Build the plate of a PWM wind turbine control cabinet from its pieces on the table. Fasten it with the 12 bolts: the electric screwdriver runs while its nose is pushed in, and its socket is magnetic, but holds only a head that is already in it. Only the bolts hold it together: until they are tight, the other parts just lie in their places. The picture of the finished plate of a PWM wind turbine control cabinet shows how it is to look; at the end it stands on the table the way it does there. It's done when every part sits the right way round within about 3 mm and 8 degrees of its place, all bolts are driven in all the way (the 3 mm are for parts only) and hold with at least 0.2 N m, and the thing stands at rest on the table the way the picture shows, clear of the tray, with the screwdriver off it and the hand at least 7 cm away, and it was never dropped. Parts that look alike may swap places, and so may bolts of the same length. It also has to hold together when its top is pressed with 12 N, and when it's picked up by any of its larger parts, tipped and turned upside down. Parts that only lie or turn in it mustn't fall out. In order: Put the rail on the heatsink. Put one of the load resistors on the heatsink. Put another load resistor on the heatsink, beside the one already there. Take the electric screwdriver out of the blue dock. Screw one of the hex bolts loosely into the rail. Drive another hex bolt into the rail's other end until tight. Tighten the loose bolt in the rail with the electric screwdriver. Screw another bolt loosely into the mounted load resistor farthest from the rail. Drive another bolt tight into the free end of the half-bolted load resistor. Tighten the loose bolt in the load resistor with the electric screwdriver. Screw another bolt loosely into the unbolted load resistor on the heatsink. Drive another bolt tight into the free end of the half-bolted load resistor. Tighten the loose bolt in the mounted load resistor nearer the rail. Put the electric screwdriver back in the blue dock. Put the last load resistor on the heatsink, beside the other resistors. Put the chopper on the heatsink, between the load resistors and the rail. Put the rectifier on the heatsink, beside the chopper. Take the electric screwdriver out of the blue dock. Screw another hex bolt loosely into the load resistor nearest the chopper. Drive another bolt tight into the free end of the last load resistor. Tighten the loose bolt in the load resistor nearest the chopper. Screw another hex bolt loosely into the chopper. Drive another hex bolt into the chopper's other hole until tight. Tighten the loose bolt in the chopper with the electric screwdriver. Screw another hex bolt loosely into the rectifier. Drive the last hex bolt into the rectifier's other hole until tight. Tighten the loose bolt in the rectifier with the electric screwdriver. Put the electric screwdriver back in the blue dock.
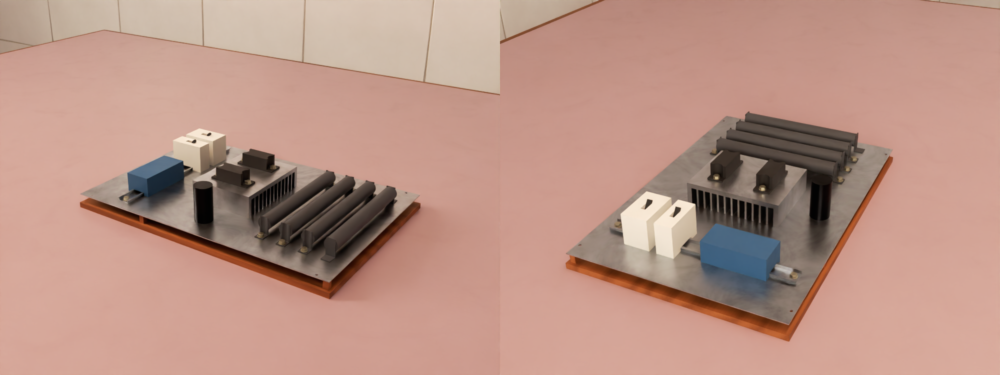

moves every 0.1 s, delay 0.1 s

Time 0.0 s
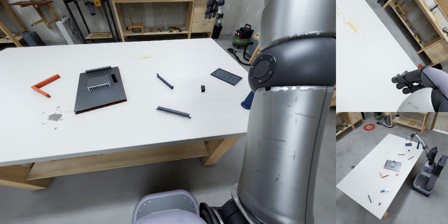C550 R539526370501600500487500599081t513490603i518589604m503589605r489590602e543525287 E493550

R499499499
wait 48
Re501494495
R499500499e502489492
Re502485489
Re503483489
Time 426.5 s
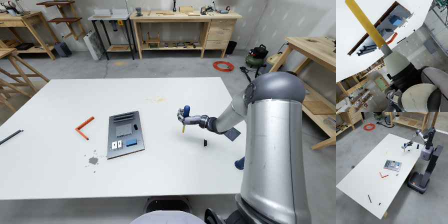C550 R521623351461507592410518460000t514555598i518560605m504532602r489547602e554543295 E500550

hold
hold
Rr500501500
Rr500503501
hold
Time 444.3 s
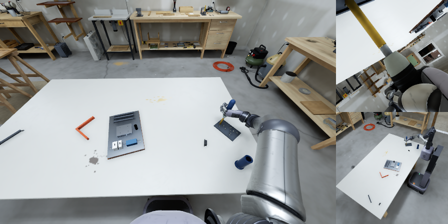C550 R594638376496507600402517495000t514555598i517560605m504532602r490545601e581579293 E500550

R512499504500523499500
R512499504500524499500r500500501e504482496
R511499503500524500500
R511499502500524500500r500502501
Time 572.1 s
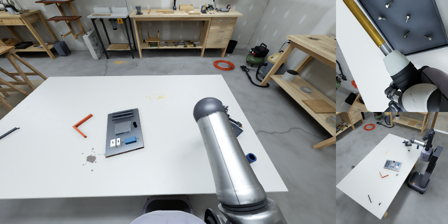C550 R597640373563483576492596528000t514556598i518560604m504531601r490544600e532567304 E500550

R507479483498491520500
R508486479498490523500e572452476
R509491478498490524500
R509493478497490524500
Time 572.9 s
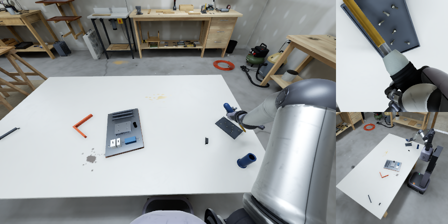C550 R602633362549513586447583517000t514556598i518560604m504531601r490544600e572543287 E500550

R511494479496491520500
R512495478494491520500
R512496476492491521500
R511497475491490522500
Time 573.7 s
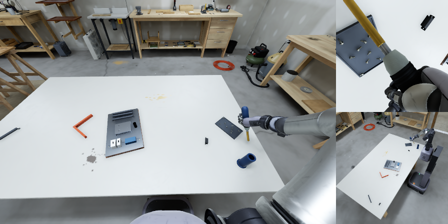C550 R609632349517540590414550494000t514556598i518560604m504531601r490543600e589545274 E500550

R505498489495496510500
R502498493
hold
hold
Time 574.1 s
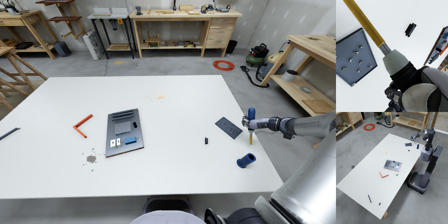C550 R611632345506547588408538486000t514556598i518560604m504531601r490544600e590548275 E500550

hold
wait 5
Rt503510494
hold
hold
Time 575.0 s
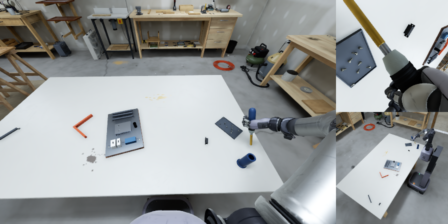C550 R611632345506547588408537486000t514556598i518560604m504531601r490545600e590548275 E500550

hold
Rt502511493
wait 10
R499498499500499500500
hold
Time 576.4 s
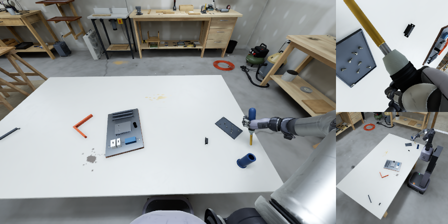C550 R611632345506547588408537486000t514556598i518560604m504531601r490545600e590548275 E500550

R498499501502500501500
R498498504505500503500
R498497508509500505500
R498496512513500508500
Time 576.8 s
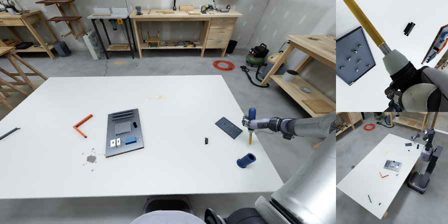C550 R611632345505544589408536487000t514556598i518560604m504531601r490545600e591549275 E500550

R498495515516500510500
R499494518519500511500
R499494519520500511500
R499493519520500511500
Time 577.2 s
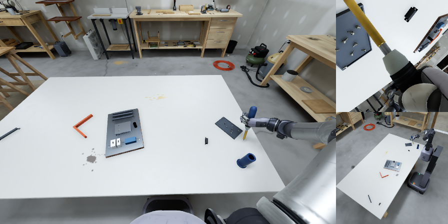C550 R611630351500528596404528492000t514556598i518560604m504531601r490545600e595556273 E500550

R499494517518500510500e510533497
R499494513514500508500
R499496508510500506500
R499497504
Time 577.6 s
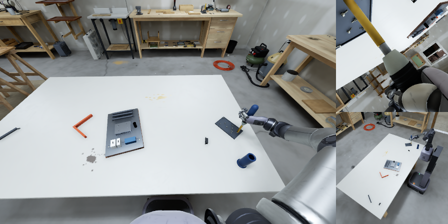C550 R610628357498510600402518496000t514556598i518560604m504531601r490545600e599566272 E500550

hold
hold
Rr500500501
hold
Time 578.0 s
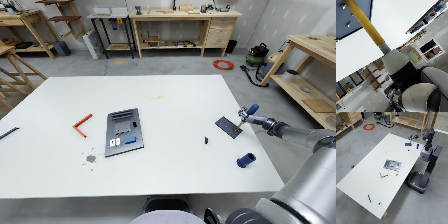C550 R610628357498506600401516497000t514556598i518560604m504531601r490545601e599569273 E500550

R499498500500500500500
hold
Rr500501500
hold
hold
Rr500498499
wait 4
R498499499
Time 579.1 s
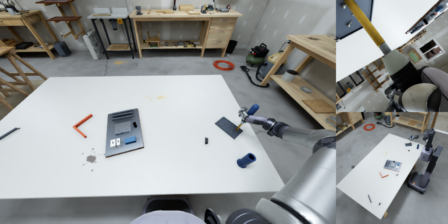C550 R611628358498506600401516497000t514556598i518560604m504531601r490544600e599569273 E500550

hold
R499500499
R499501499
hold
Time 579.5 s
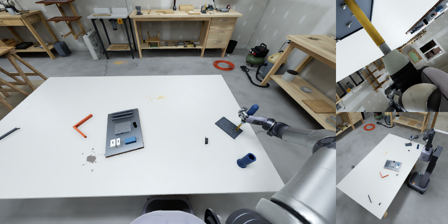C550 R610628358498506600401516497000t514556598i518560604m504531601r490544600e599569273 E500550

hold
hold
hold
hold
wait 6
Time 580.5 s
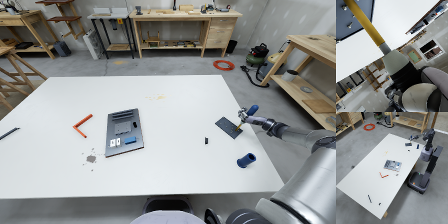C550 R610629358498506600401516497000t514556598i518560604m504531601r490544600e599569273 E500550

R499500499
R499501499
R499502499
hold
R499501499
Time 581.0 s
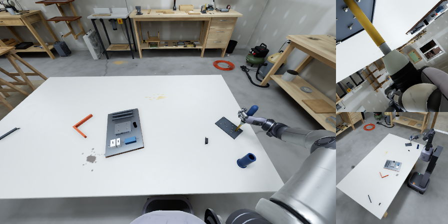C550 R610629358498506600401516497000t514556598i518560604m504531601r490544600e599570273 E500550

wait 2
Rr500501500
R500500500500501500500
Rt503510494
hold
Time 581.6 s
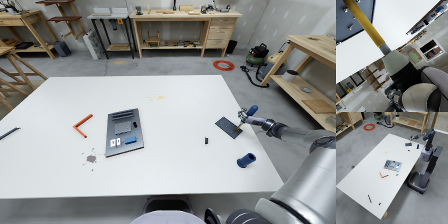C550 R611629358498506600401516497000t514556598i518560604m504531601r490545600e599570274 E500550

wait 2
R499499499t503511493
R499498499
R499495499
R500490500
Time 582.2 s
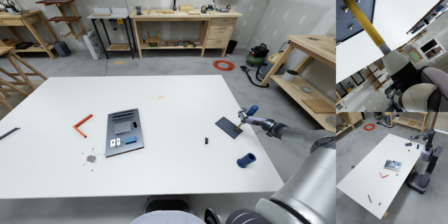C550 R611629358499506600401516498000t514556598i518560604m504531601r490545601e599570273 E500550

R499488500t502510494
R499489500
R498492499
R499495499
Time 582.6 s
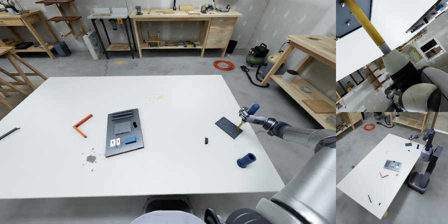C550 R611627358499506600401516498000t514556598i518560604m504531601r490545601e599568272 E500550

Rt502511493
hold
hold
hold
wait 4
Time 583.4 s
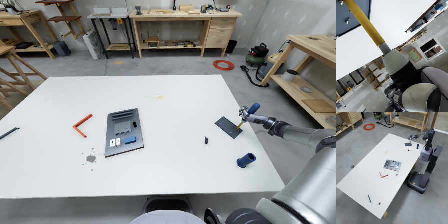C550 R611626358499505600401516498000t514556598i518560604m504531601r490545601e599567272 E500550

R499497499
R499491499
R499483499
R499477498
R499473498
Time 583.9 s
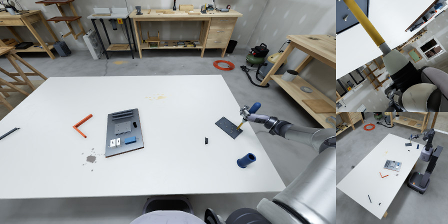C550 R611624358499506600401516498000t514556598i518560604m504531601r490545601e599566271 E500550

R499476499
R499483499
R499490499
hold
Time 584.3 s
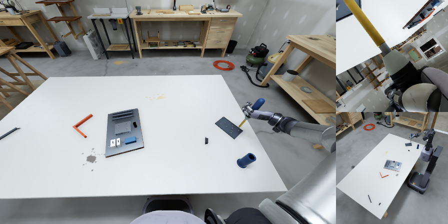C550 R611617357499506600401516498000t514556598i518560604m504531601r490545601e599561270 E500550

hold
hold
hold
hold
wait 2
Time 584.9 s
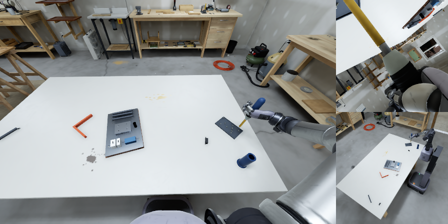C550 R611617357499506600401516498000t514556598i518560604m504531601r490545601e599560269 E500550

B500503500
B500509500
B500517500
B499525500
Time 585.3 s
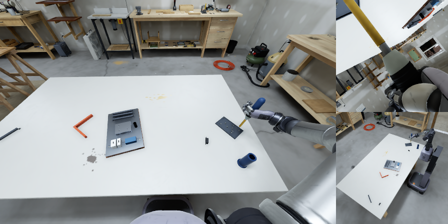C550 R611617357499506600401516498000t514556598i518560604m504531601r490545601e598560269 E500550

B499532500
B499538500
B499543500
B499549500
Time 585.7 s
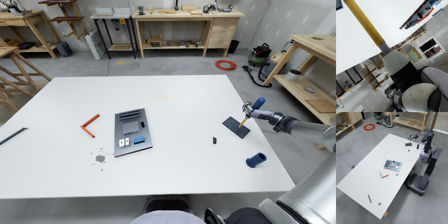C550 R611616357499505600401516498000t514556598i518560604m504531601r490545601e599560269 E500550

B499554500
B499559501
Rt502510494 B499563501
B499567500
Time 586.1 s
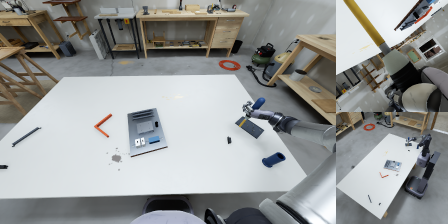C550 R611617357499506600401516498000t514556598i518560604m504531601r490545601e599560269 E500550

B499569500
B499570500
B499571500
B498572500
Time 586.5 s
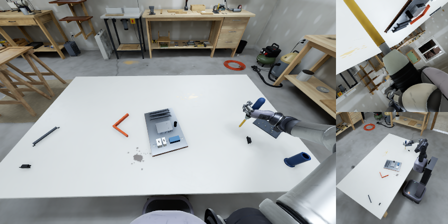C550 R611616357499505600401516498000t514556598i518560604m504531601r490545601e599560269 E500550

Rt502511493 B498572500
B499570501
B499568501
B499566500
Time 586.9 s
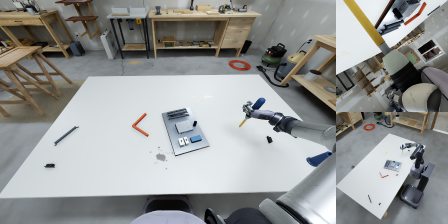C550 R611616357499505600401516498000t514556598i518560604m504531601r490545601e600560270 E500550

B499562500
B499558500
B499553500
B499548500
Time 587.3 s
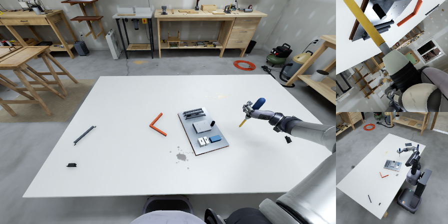C550 R611616357499505600401516498000t514556598i518560604m504531601r490545601e600560269 E500550

B499543500
B499537500
B499529500
B499522500
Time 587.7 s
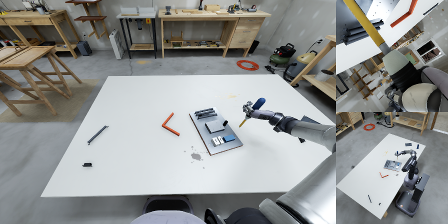C550 R611616357499506600401516498000t514556598i518560604m504531601r490545601e600560269 E500550

B500515500
B500508500
R499499500
hold
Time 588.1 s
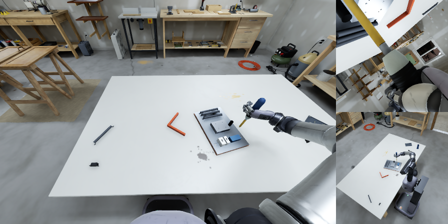C550 R611616357499506600401516498000t514556598i518560604m504531601r490545601e600560269 E500550

hold
hold
hold
hold
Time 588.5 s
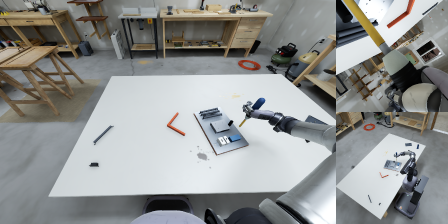C550 R611617357499506600401516498000t514556598i518560604m504531601r490545601e599560269 E500550

hold
hold
hold
hold
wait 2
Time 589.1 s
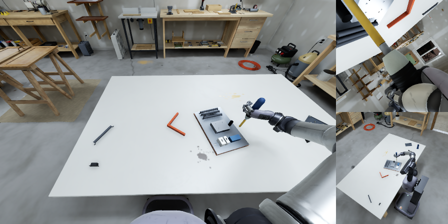C550 R611617357499506600401516498000t514556598i518560604m504531601r490545601e599560269 E500550

hold
Rr500499500
hold
R497498499
R493498499498500499500
R484498499497500498500
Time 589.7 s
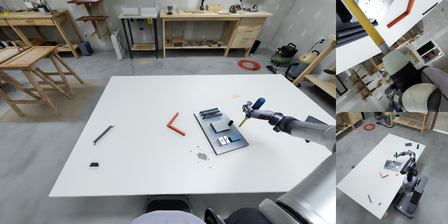C550 R611617357499506600401516498000t514556598i518560604m504531601r490544601e599560269 E500550

R471498500495500497500
R457499501492500496500
R446500502490500495500t502510494
R438501503488500494500
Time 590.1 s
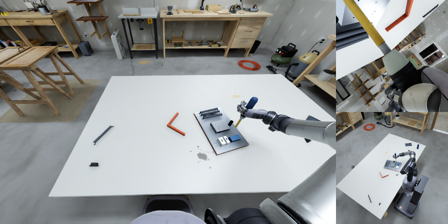C550 R601617358499511599402519497000t514556598i518560604m504531601r490544601e597555269 E500550

R434502503488499494500e479470506
R432502502487499494500
R433502502487499494500
R433502501488500493500
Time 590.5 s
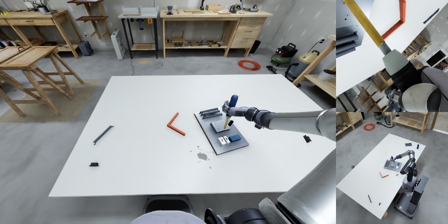C550 R581618359500523597403525494000t514556598i518560604m504531601r490544601e591545271 E500550

R438502501489500494500t502511493
R448502500490500495500
R462501500492499496500e484490508
R476499500
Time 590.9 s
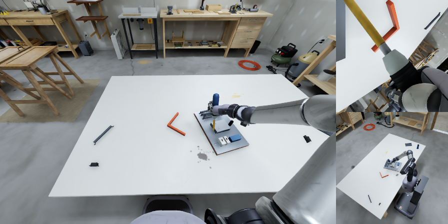C550 R563619360502534594405530491000t514556598i518560604m504531601r490544601e583538275 E500550

hold
R494498499
hold
hold
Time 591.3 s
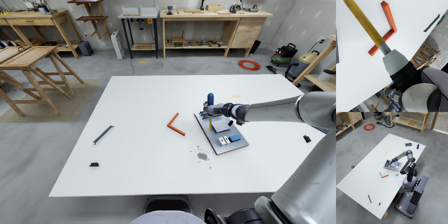C550 R559620360502537593406531490000t514556598i518560604m504531601r490544601e581537276 E500550

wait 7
Rt502510494
hold
hold
R499498501
R499498504501500501500t502511493
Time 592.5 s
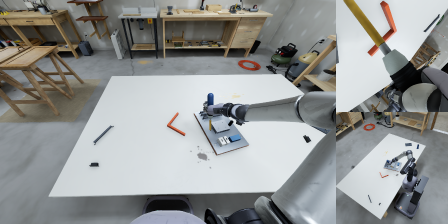C550 R559620360502537593406531490000t514556598i518560604m504531601r490544601e581537276 E500550

R499495513505500503500
R499493522508500505500
R500491530511500506500
R500490535513500507500
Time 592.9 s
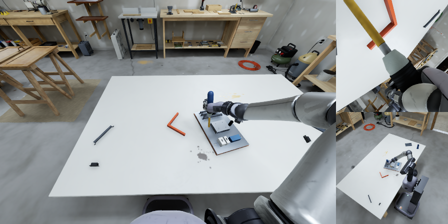C550 R559618365501532595405529491000t514556598i518560604m504531601r490544601e582539277 E500550

R500491538514501508500
R500492539514501508500
R501494537514501508500
R501497534513500507500
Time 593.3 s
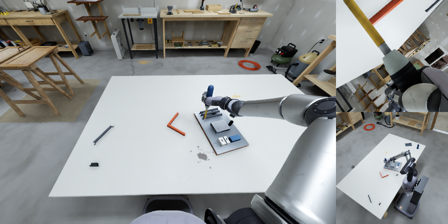C550 R559616378500517598402521496000t514556598i518560604m504531601r490544601e583547282 E500550

R501504525510500505500t502510494
R500512516506500503500
R500517508
R500519503
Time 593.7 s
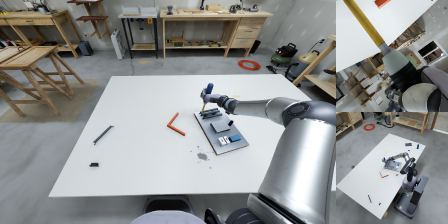C550 R560617386499507600401516498000t514556598i518560604m504531601r490544601e581556288 E500550

R500515501t502511493
R499509500
R499504500500500500500
hold
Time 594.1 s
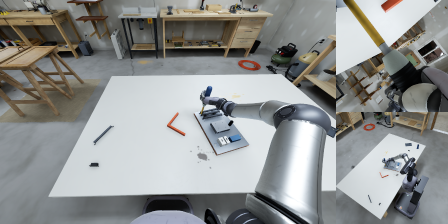C550 R560622387499506600401516498000t514556598i518560604m504531601r490544601e580561291 E500550

hold
hold
hold
Rt502510494
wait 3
Rt502511493
Rm500499500
hold
R498499499
R498500499t502510494m500498499
R499502500m500497498
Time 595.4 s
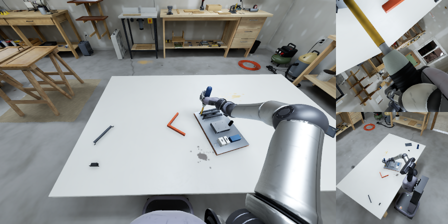C550 R560623387499506600401516498000t514556598i518560604m504532602r490544601e580562291 E500550

R500503500
R501503500
Rt502511493m500498499
hold
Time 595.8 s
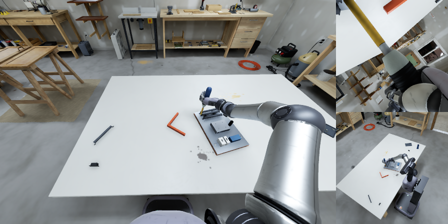C550 R560624387499506600401516498000t514556598i518560604m504531601r490544601e580563292 E500550

hold
hold
Rt502510494
hold
hold
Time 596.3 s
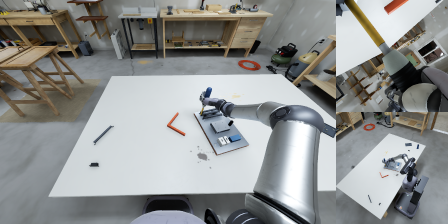C550 R560625387499506600401516498000t514556598i518560604m504531602r490544601e580563292 E500550

hold
Rt502511493
R499499499
hold
R499500499
R499501498t502510494
R499501498
R499501498
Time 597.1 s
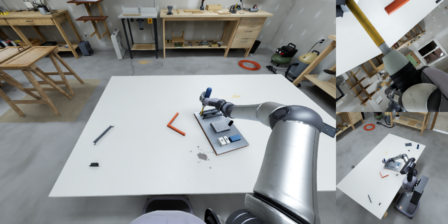C550 R560625387499506600401516498000t514556598i518560604m504531602r490544601e580564292 E500550

R499500499
R499500499t502511493
hold
Rm500497498
